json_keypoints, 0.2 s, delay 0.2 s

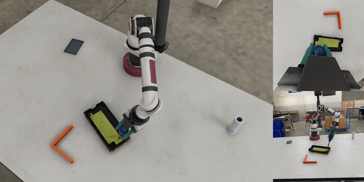R 452 223 180, 24 -37 -90, -33 -90 28, 35. Camera 766 509 1086, -47 -32 -83, -56 83 0
{"arm": {"points": [422.8, 267.4, 287.8, 460.9, 247.9, 172.5, 442.9, 198.7, 187.8]}}

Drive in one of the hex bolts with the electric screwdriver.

{"arm": {"points": [433.0, 300.0, 282.1, 462.5, 252.8, 175.2, 456.0, 235.3, 183.1]}}
